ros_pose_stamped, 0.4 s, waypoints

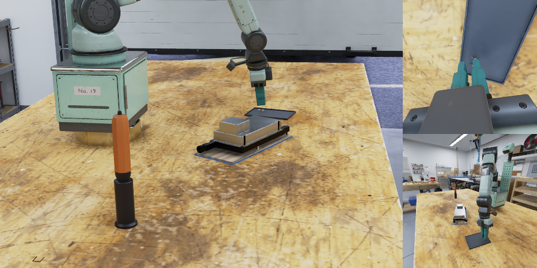R 429 327 41, 9 23 -97, 10 -97 -22, 11. Camera 637 -1728 570, -19 94 -30, 98 19 -2
pose: {position: {x: 0.4285, y: 0.3270, z: 0.0410}, orientation: {x: -0.991, y: -0.046, z: -0.048, w: 0.115}}
gripper: {position: 0.0115}

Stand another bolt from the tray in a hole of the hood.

pose: {position: {x: 0.4262, y: 0.3259, z: 0.0548}, orientation: {x: -0.945, y: -0.231, z: -0.130, w: 0.193}}
